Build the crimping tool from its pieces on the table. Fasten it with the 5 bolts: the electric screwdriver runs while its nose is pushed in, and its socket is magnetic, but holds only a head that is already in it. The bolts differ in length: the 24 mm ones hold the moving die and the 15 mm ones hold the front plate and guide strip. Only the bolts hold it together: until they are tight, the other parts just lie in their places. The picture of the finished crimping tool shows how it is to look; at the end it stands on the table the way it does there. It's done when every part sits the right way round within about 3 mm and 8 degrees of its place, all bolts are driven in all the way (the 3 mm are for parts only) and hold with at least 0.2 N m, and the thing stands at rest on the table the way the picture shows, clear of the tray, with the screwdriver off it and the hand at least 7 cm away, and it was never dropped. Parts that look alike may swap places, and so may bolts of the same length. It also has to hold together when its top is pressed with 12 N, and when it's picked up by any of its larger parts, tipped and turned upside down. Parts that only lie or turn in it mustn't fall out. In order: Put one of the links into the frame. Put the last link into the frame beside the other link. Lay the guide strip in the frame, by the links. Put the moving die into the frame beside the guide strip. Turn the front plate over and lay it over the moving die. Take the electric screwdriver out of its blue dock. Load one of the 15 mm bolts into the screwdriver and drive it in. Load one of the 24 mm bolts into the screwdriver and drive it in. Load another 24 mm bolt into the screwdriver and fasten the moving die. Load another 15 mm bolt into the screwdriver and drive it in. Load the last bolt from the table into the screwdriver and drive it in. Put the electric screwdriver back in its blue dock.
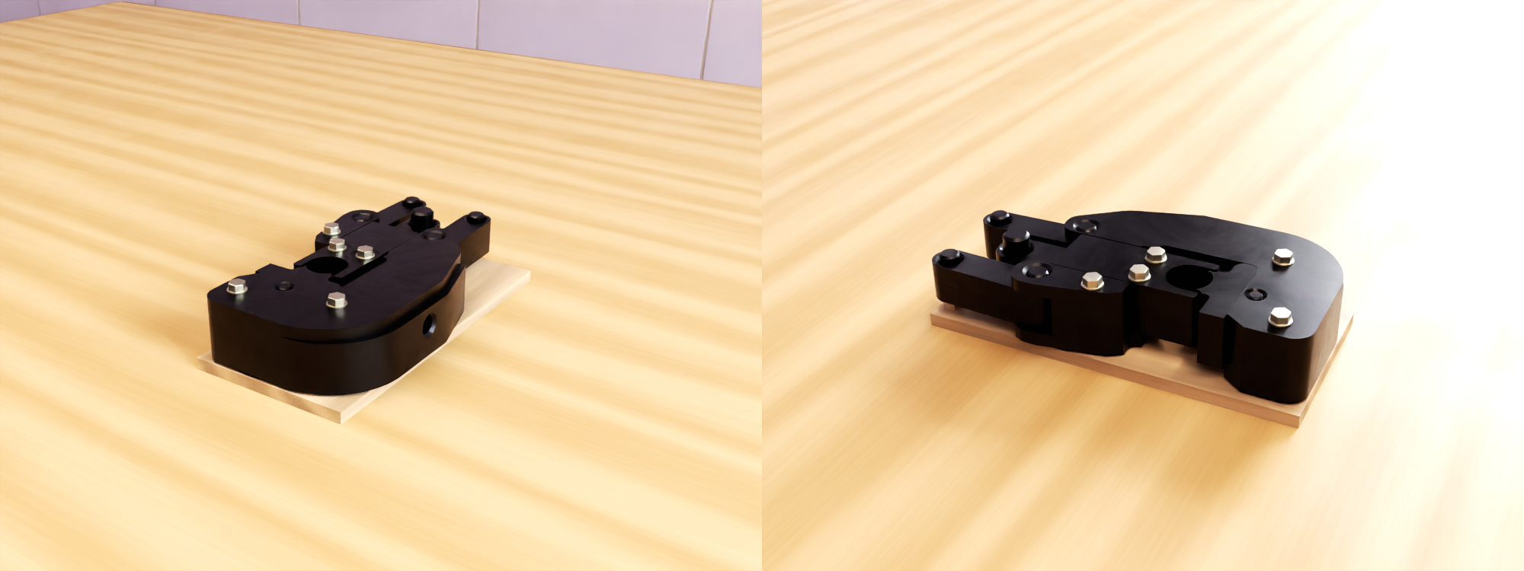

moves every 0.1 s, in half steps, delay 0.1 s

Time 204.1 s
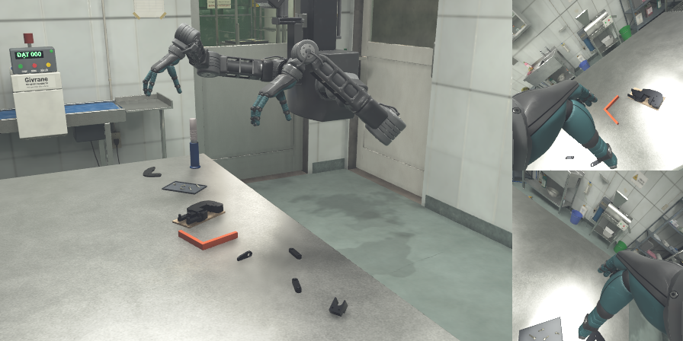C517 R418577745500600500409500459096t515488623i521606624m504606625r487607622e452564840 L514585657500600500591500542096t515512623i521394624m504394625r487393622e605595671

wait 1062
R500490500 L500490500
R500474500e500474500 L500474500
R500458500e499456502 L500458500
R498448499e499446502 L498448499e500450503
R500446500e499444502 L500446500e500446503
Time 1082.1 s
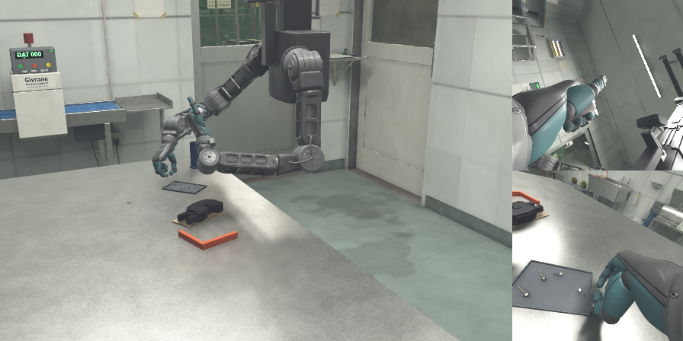C517 R415665762521596483437501423001t518535606i519559608m507544574r490540566e458611871 L460585725545435561589538475000t566405579i521461577m505464572r489465567e547633709

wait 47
R504504495
R512510489500502500500
R520520486500504500500
R523530486499506502500
R518534489
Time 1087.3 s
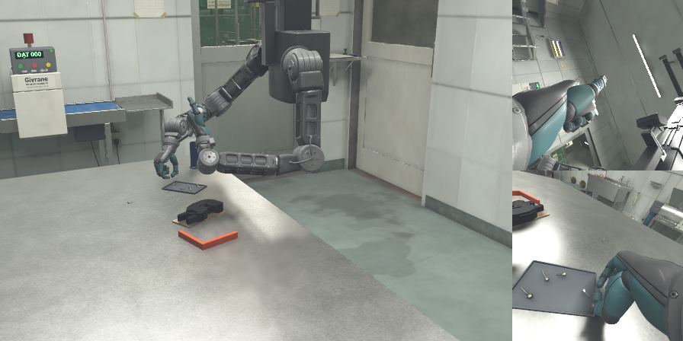C517 R417668760521596483435501424001t518535606i519559608m507544574r490540566e459612869 L460585725545435561589538475000t566405579i521461577m505464572r489465567e547633709

R508528494500502500500
R503518497
hold
hold
Rt500499501
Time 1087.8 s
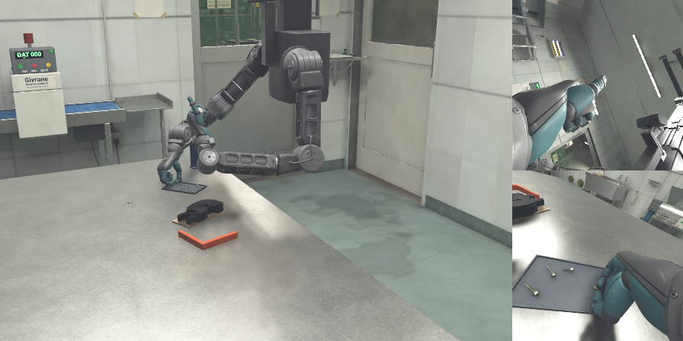C517 R420674758520596482434500425001t518536606i518559608m507544574r490540566e462615868 L460585725545435561589538475000t566405579i521461577m505464572r489465567e547633709

hold
Ri499501501
hold
R499504502
hold
R499506502
hold
R499504502
Rt499499501
R499502502t500500501i500499500
Rt500503499i500497499m500500499r500501498
Rt500505498i501495498m500500497r500500497
Rr500500497
Rt500504499i500497499m500500497r500500497
R500502500t500501500m500500497r500500497
Rt500502499i500497499m500500497r500500497
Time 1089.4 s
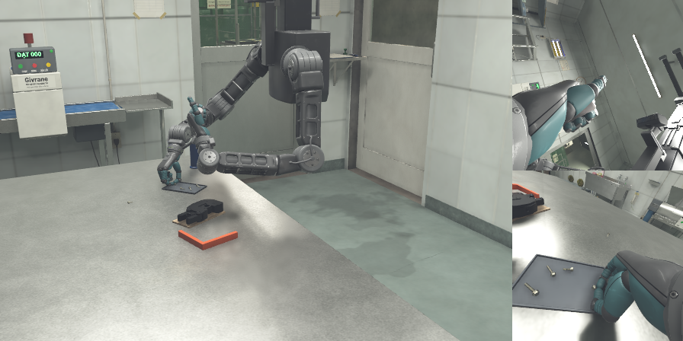C517 R420674758520596482434500425000t518539605i519554606m507544571r490540563e462615868 L460585725545435561589538475000t566405579i521461577m505464572r489465567e547633709

Rt501503499m500500497r500500497
Rm500500497r500501497
Rm500500497r500501497
Rm500500497
R500504500i501496499r500501498
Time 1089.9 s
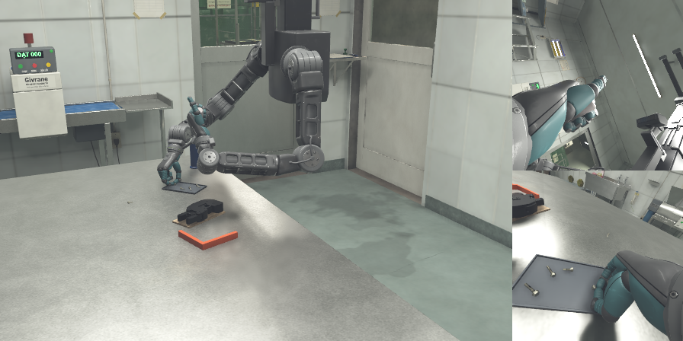C517 R420674758520596482434500425000t518540605i519554606m507544566r490541558e462615868 L460585725545435561589538475000t566405579i521461577m505464572r489465567e547633709

Rm500501498
Rt500504499r500501499
Rr500501500
Rr500501500
hold
Ri500497498e539534486
hold
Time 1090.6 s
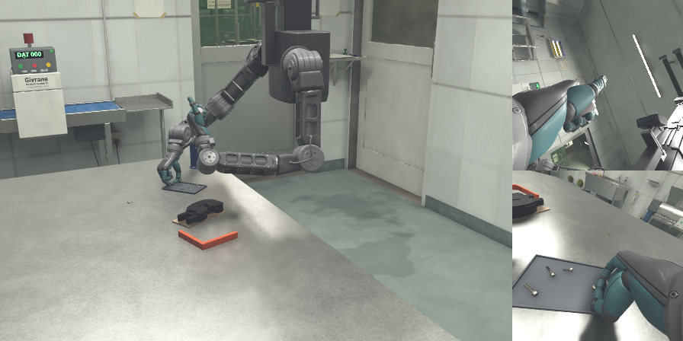C517 R420674758520596482434500425000t518540605i520554607m507545563r490543556e462615868 L460585725545435561589538475000t566405579i521461577m505464572r489465567e547633709

hold
hold
hold
hold
R502504501
R502490501
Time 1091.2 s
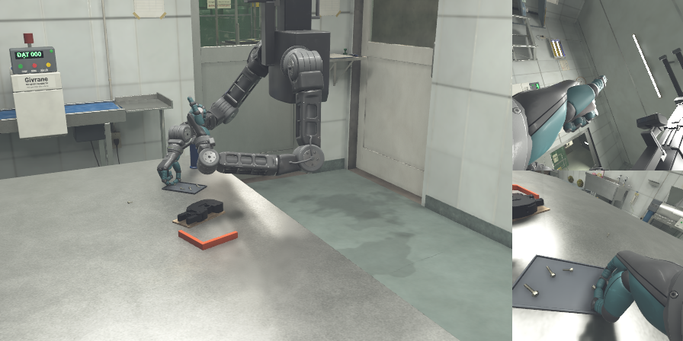C517 R420674758520596482434500425000t518540605i519554607m507545563r490543556e467619866 L460585725545435561589538475000t566405579i521461577m505464572r489465567e547633709

R503474503500502500500t500503499
R509464502492506493500
R519464503485512487500t500504499i501495498
R526470504479516484500
R529474504478520483500t500504498
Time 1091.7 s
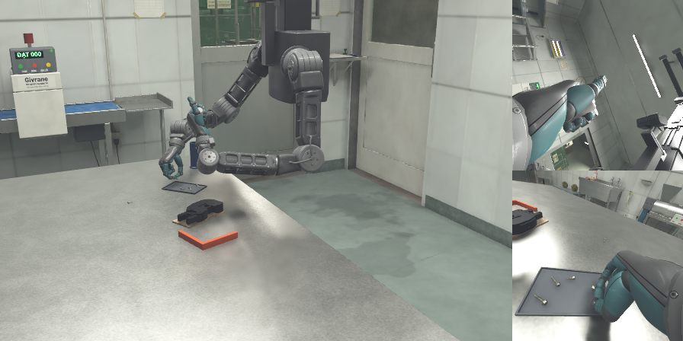C517 R423666758525593474429499430000t518540606i519554607m507545563r490543556e468620869 L460585725545435561589538475000t566405579i521461577m505464572r489465567e547633709

R527478505476520482500i501495497
R529478504475520480500
R527478505475520480500
R529478507476520482500
R529480507476518482500
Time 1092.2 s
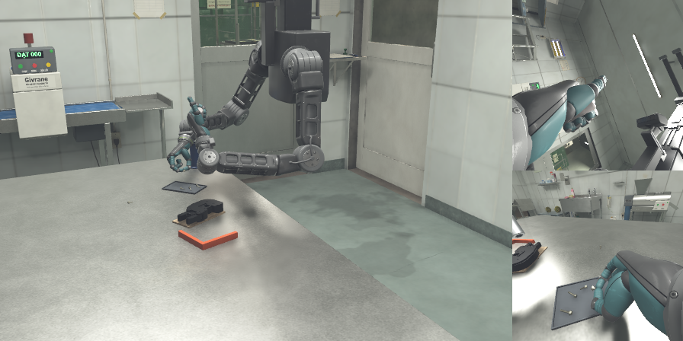C517 R432659759533577446415498447000t518540606i519554608m507545563r490543556e481625878 L460585725545435561589538475000t566405579i521461577m505464572r489465567e547633709

R530480505476518482500
R530478505476520482500
R530476505476520482500
R529476504477518480500
R529478504479518482500
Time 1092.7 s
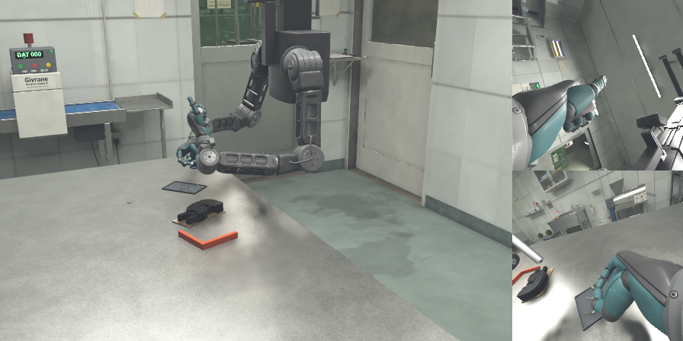C517 R439653760533559426408503461000t518540606i519554608m507545563r490543556e493628881 L460585725545435561589538475000t566405579i521461577m505464572r489465567e547633709

R521484503482514487500
R514490502487510491500
R506494500493506496500
hold
R500500500
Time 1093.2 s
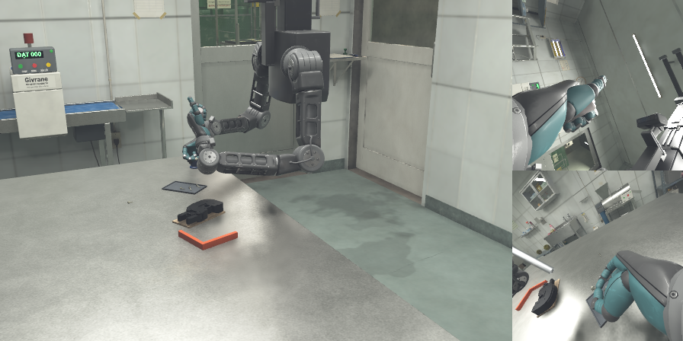C517 R443649760530547417405507470000t518540606i519554608m507545563r490543556e504630882 L460585725545435561589538475000t566405579i521461577m505464572r489465567e547633709

hold
hold
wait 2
Rt501507496i501492495
Rt501509495i502490494
hold
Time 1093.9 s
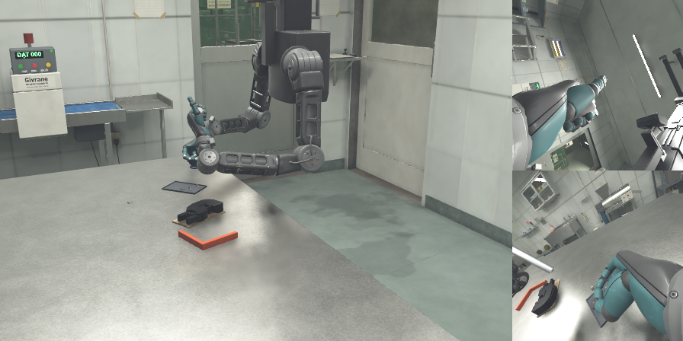C517 R443649760530547417405507470000t518540606i519554608m507545563r490543556e504630882 L460585725545435561589538475000t566405579i521461577m505464572r489465567e547633709

Rt501510494i502490493
hold
hold
hold
hold
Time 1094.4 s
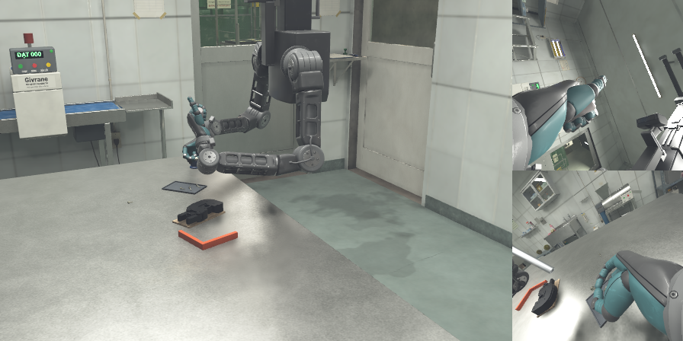C517 R443649760530547417405507470000t517540606i521553608m507545563r490543556e504630882 L460585725545435561589538475000t566405579i521461577m505464572r489465567e547633709

hold
Rt502510494
hold
hold
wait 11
Rt503510494
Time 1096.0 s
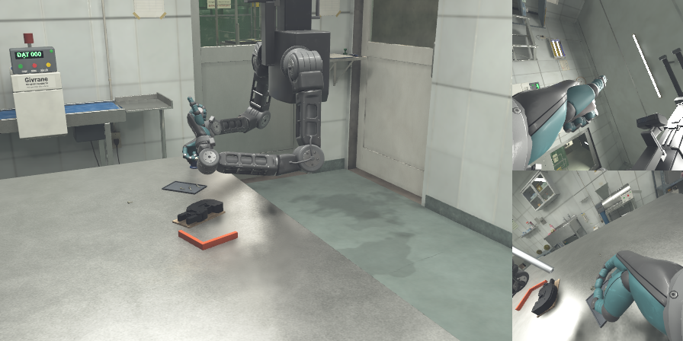C517 R443649760530547417405507470000t518540606i521553608m507545563r490543556e504630882 L460585725545435561589538475000t566405579i521461577m505464572r489465567e547633709

hold
Ri500490493
hold
hold
Rt502510495
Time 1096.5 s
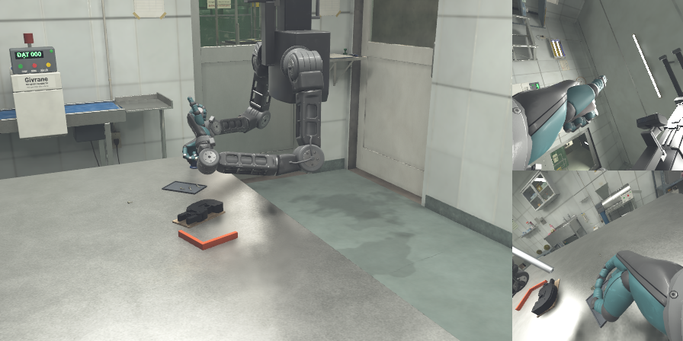C517 R443649760530547417405507470000t518540606i521553608m507545563r490543556e504630882 L460585725545435561589538475000t566405579i521461577m505464572r489465567e547633709

hold
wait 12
Rt503510495
hold
hold
hold
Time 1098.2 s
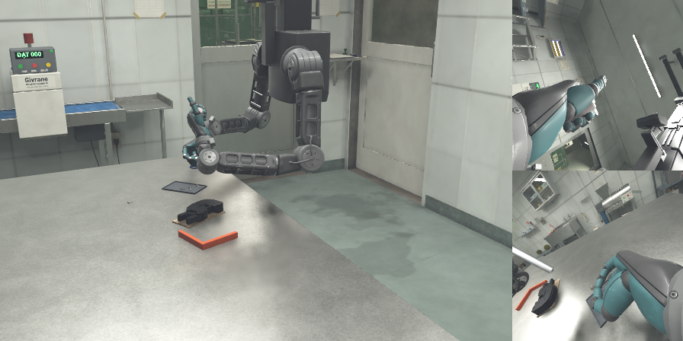C517 R443649760530547417405507470000t519540606i521554608m507545563r490543556e504630882 L460585725545435561589538475000t566405579i521461577m505464572r489465567e547633709

hold
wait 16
Ri501489492
hold
hold
Ri502490493
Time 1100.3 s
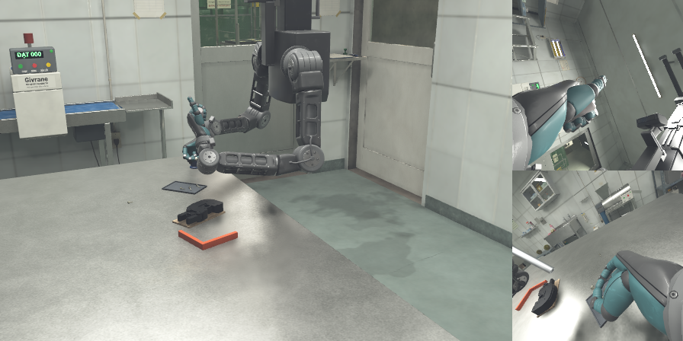C517 R443649760530547417405507470000t519540606i519554608m507545563r490543556e504630882 L460585725545435561589538475000t566405579i521461577m505464572r489465567e547633709

hold
hold
hold
Rt500509495i501489492
hold
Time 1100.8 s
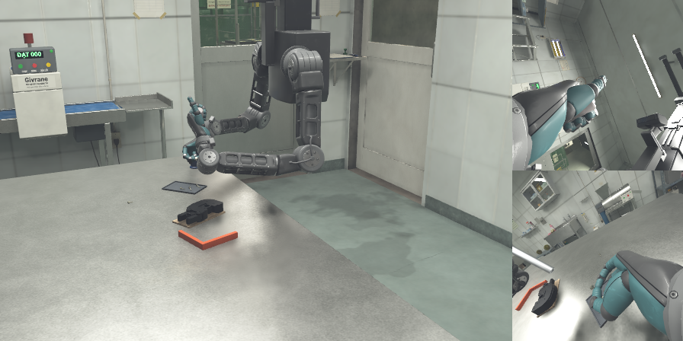C517 R443649760530547417405507470000t520541606i520554608m507545563r490543556e504630882 L460585725545435561589538475000t566405579i521461577m505464572r489465567e547633709

hold
hold
Ri502490493
hold
hold
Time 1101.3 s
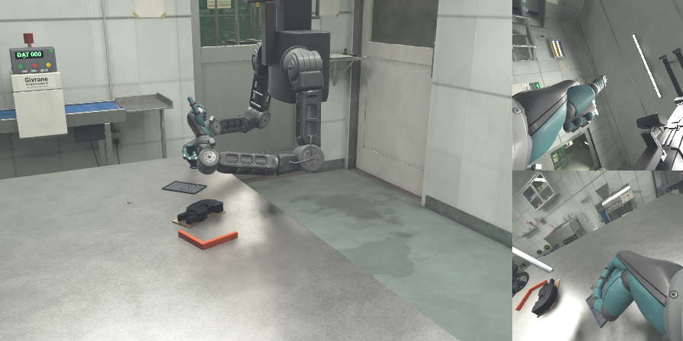C517 R443649760530547417405507470000t520541606i519554608m507545563r490543556e504630882 L460585725545435561589538475000t566405579i521461577m505464572r489465567e547633709

Ri502489492
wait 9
Rt500509495
hold
hold
hold
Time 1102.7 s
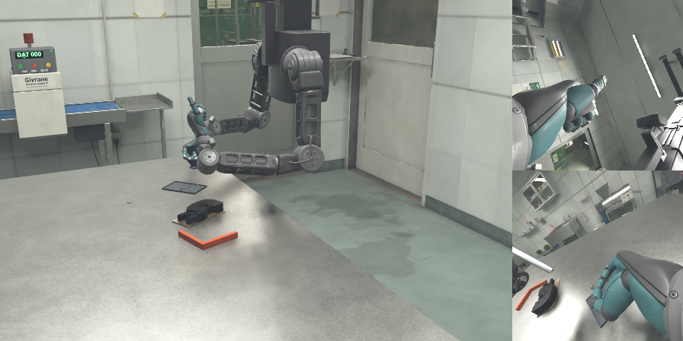C517 R443649760530547417405507470000t519541606i519554608m507545563r490543556e504630882 L460585725545435561589538475000t566405579i521461577m505464572r489465567e547633709

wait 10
Rt499509495
hold
hold
hold
hold
hold
hold
hold
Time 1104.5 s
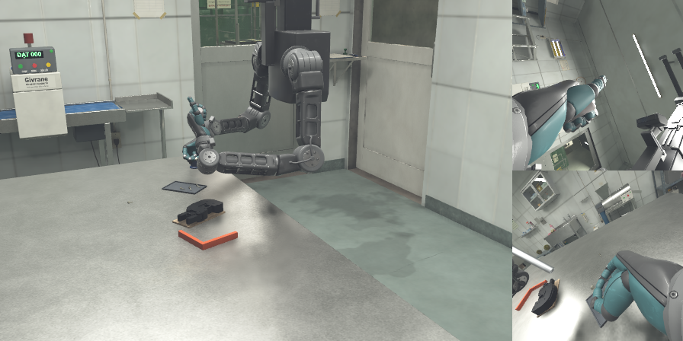C517 R443649760530547417405507470000t519541606i519554608m507545563r490543556e504630882 L460585725545435561589538475000t566405579i521461577m505464572r489465567e547633709

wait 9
Ri503489491
hold
hold
hold
hold
hold
hold
hold
hold
Rt499508495
hold
Rt499508496
hold
hold
hold
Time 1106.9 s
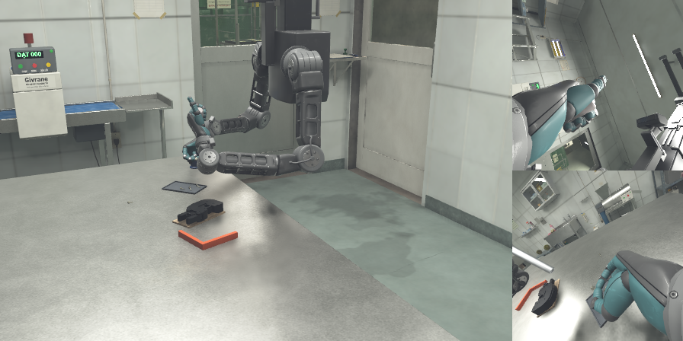C517 R443649760530547417405507470000t518540606i519554608m507545563r490543556e504630882 L460585725545435561589538475000t566405579i521461577m505464572r489465567e547633709

hold
L497504503501500498500e497504516
L492518512504496495500
Ri503488491 L486534522507494492500
L483542525509492489500
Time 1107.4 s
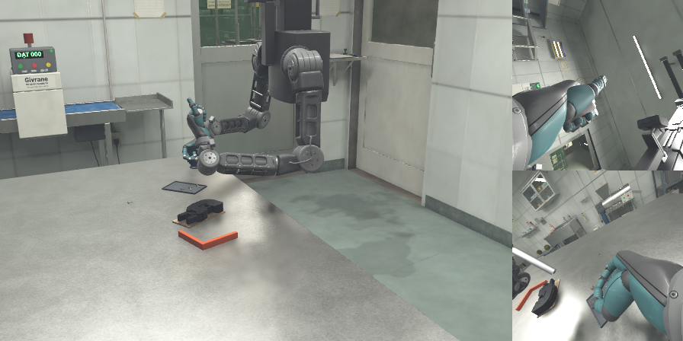C517 R443649760530547417405507470000t518540606i519554608m507545563r490543556e504630882 L459587726543433561590536477000t566405579i521461577m505464572r489465567e547633712

L482542524509490489500
L483536522508492491500
L486526517505494494500
L492512509
hold
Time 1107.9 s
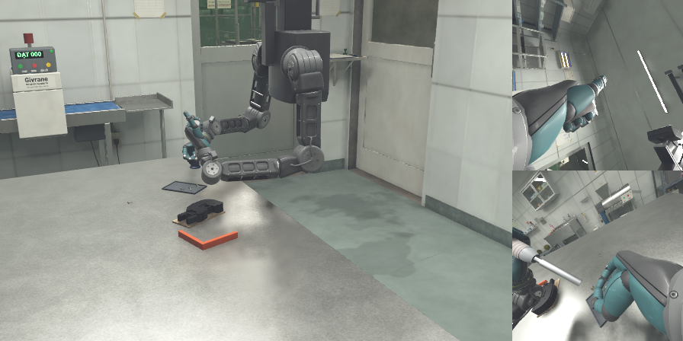C517 R443649760530547417405507470000t518540606i519553608m507545563r490543556e504630882 L454597733532425558595529486000t566405579i521461577m505464572r489465567e549635721

Rt499508496
hold
hold
hold
hold
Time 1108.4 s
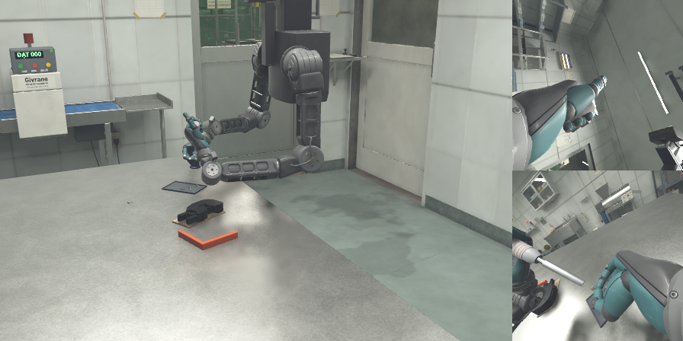C517 R443649760530547417405507470000t518540606i519554608m507545563r490543556e504630882 L454597733532425558595529486000t566405579i521461577m505464572r489465567e549635721

hold
hold
hold
hold
hold
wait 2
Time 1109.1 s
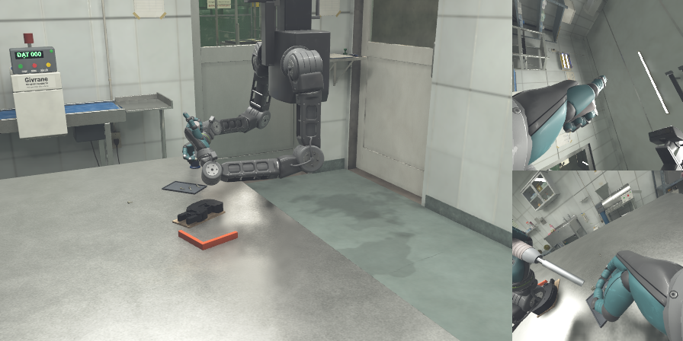C517 R443649760530547417405507470000t517540606i519553608m507545563r490543556e504630882 L454597733532425558595529486000t566405579i521461577m505464572r489465567e549635721

hold
hold
hold
hold
hold
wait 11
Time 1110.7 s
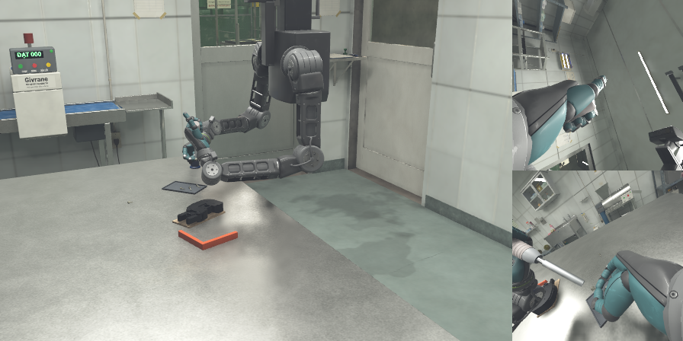C517 R443649760530547417405507470000t517540606i519553608m507545563r490543556e504630882 L454597733532425558595529486000t566405579i521461577m505464572r489465567e549635721

hold
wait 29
Rt501508496
hold
hold
hold
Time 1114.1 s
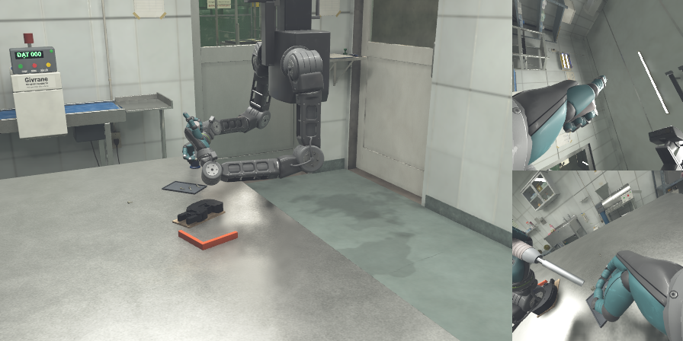C517 R443649760530547417405507470000t517540606i519553608m507545563r490543556e504630882 L454597733532425558595529486000t566405579i521461577m505464572r489465567e549635721

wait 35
L502502501500502503500
L505504504500504506500
Ri503489491 L506506505502504507500
L506508505502504507500
L506508505501504508500
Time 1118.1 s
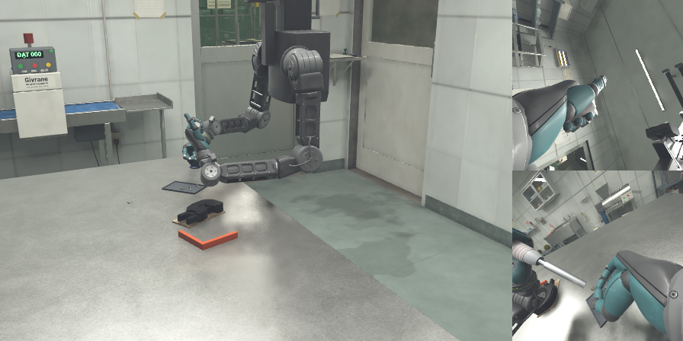C517 R443649760530547417405507470000t517540606i519553608m507545563r490543556e504630882 L455598733536426557593533484000t566405579i521461577m505464572r489465567e548635721

L507506504501504508500
L506504502501504508500
L506506502502504507500
L503504503
L502502504
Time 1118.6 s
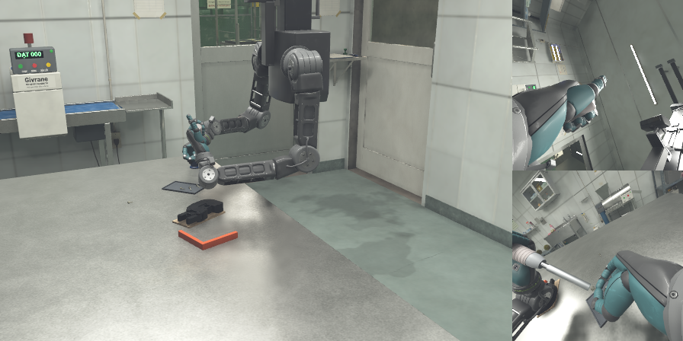C517 R443649760530547417405507470000t517540606i519553608m507545563r490543556e504630882 L457600734543428554590539481000t566405579i521461577m505464572r489465567e545635722

L500500503499500502500
L500500503
L499502502
L499502502
L500500503
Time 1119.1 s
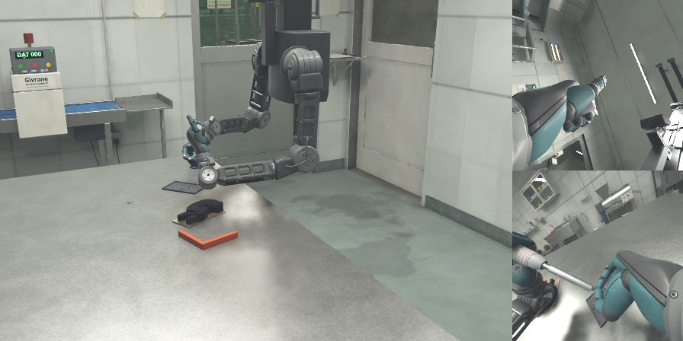C517 R443649760530547417405507470000t517540606i519553608m507545563r490543556e504630882 L457601735543428555590539481000t566405579i521461577m505464572r489465567e545635722

hold
hold
L500502500
hold
L498502499
Rt502509496 L497500500
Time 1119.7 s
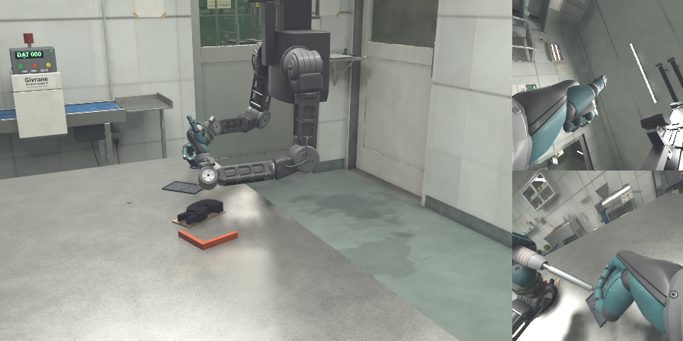C517 R443649760530547417405507470000t517540606i519553608m507545563r490543556e504630882 L457601735543428555590539481000t566405579i521461577m505464572r489465567e545635722

L497498503
Lr500499496
L502498501
L502500501
hold
L500500503
L499502504
